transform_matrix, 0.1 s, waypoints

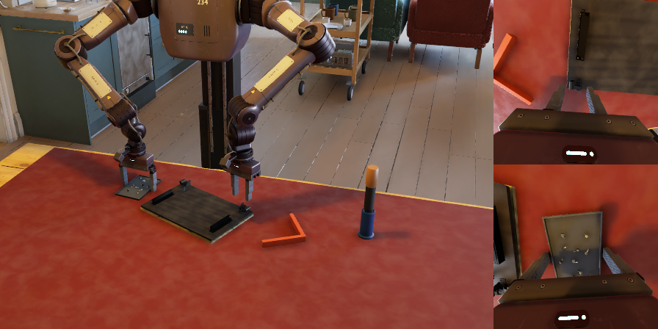R 351 -145 13, 0 0 -100, -11 -99 0, 105. L 425 254 86, 0 0 -100, -36 -93 0, 42. Base. Camera 1922 746 1007, -85 -27 -46, -30 95 -1
right matrix: 0.994 -0.108 0.003 0.351 -0.108 -0.994 0.002 -0.145 0.003 -0.002 -1.000 0.013; gripper: 0.105
left matrix: 0.931 -0.364 0.000 0.425 -0.364 -0.931 0.000 0.254 0.000 0.000 -1.000 0.086; gripper: 0.042
base: 0.000 0.000 0.000

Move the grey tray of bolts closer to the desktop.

right matrix: 0.994 -0.107 0.005 0.351 -0.107 -0.994 0.008 -0.146 0.004 -0.009 -1.000 0.013; gripper: 0.110
left matrix: 0.928 -0.373 0.000 0.425 -0.373 -0.928 -0.005 0.253 0.001 0.005 -1.000 0.086
